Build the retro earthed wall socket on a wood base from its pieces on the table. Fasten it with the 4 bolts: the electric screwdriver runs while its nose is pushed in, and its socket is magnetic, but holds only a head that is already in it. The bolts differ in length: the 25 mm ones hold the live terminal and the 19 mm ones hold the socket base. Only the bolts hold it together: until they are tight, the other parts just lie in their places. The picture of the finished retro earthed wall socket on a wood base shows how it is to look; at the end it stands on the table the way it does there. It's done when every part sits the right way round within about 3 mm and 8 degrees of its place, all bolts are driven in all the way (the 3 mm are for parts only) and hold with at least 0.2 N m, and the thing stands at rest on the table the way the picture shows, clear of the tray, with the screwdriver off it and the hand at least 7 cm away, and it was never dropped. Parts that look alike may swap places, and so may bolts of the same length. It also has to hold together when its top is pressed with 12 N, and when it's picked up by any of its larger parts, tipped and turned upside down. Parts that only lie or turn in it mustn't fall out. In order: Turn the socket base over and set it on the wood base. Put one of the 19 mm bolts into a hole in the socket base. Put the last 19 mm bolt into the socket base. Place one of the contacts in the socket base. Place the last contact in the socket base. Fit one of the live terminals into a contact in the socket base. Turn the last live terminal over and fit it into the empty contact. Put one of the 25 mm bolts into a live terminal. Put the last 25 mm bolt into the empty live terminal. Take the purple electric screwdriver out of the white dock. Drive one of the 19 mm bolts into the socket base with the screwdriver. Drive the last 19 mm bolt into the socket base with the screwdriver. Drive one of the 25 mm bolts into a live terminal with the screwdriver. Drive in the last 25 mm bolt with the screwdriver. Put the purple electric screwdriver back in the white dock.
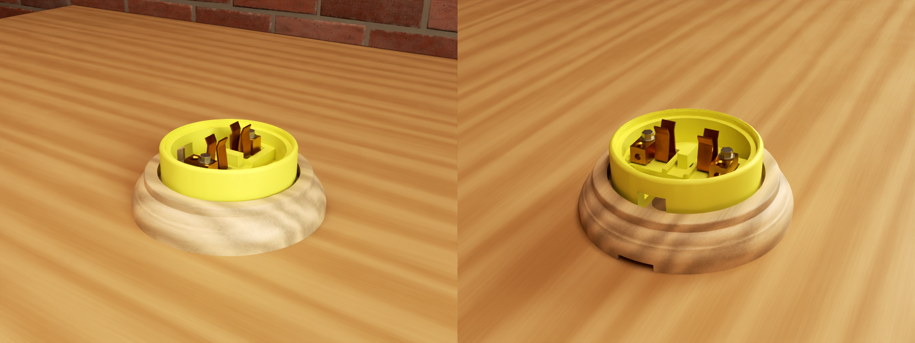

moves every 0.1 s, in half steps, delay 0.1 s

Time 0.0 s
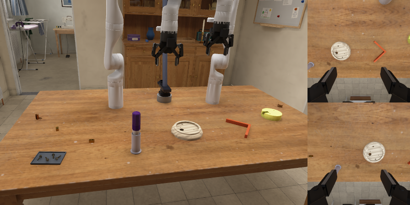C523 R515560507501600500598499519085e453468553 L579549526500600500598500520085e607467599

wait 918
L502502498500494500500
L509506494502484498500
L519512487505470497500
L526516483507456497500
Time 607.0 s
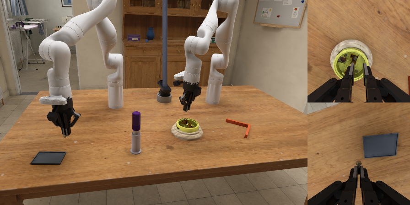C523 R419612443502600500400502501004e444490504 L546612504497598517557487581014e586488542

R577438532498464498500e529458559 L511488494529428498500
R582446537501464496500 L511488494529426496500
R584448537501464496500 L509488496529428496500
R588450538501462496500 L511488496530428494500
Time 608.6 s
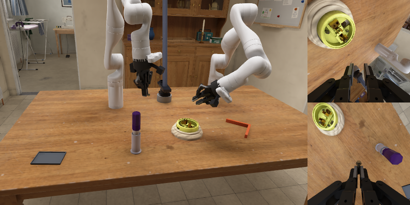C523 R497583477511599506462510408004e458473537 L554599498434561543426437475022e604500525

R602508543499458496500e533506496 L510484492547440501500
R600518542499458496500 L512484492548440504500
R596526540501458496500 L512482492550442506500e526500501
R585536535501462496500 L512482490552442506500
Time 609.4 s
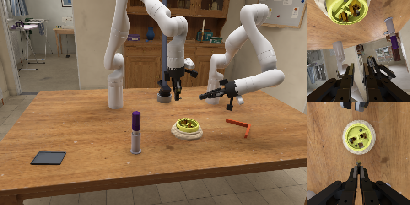C523 R529594490512599511510510401004e471478531 L559592493406533508487486402018e616500526

L472496486544454515500
L449508490531468510500
L434514493515484505497
L439516498e463508491
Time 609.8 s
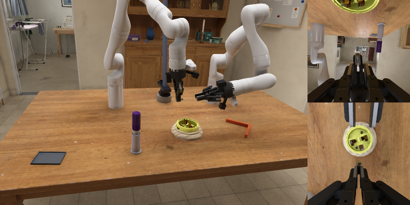C523 R530594491512599511511510401004e472479530 L551593491404525492511510401022e614500525

L459510500
L480506498
hold
hold
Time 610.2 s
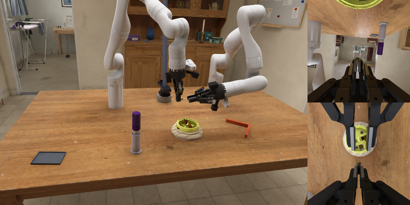C523 R530594491512599511511510401004e472479531 L545595491404525492511510401019e610501524

hold
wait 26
L498500502
L487504502
L477506502502502500500
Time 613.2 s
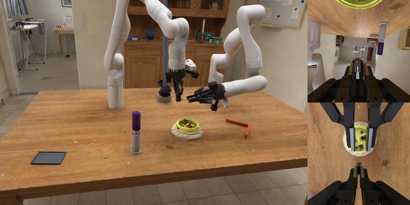C523 R530594491512599511511510401004e472479531 L543595491404525492511510401019e609501524

L475508503
L480506500500502500500
L484504501
L488500500
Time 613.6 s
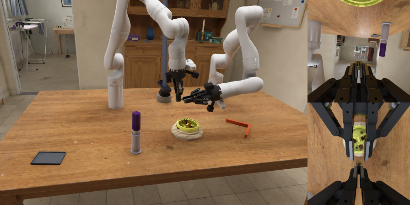C523 R530594491512599511511510401004e472479531 L539596491403525493509511401019e607502523

hold
hold
L498500498
hold
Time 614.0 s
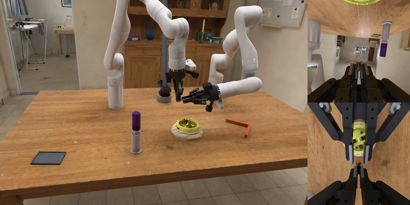C523 R530594491512599511511510401004e472479531 L539596491403525493510511401019e607502523

L498500500
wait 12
L500500500500500500480
hold
hold
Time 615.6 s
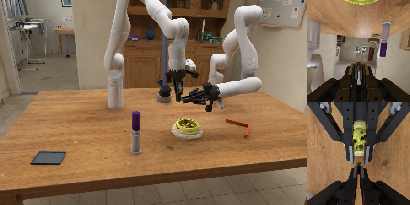C523 R530594491512599511511510401004e472479531 L538596491403525493510511401018e607502523

hold
hold
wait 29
R500500500500498500509
hold
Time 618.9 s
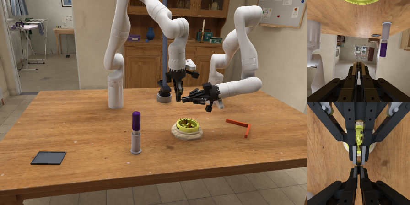C523 R530594491512599511511510401004e472479530 L538596491403525493510510401008e607502523

hold
hold
R498492498
R496478497
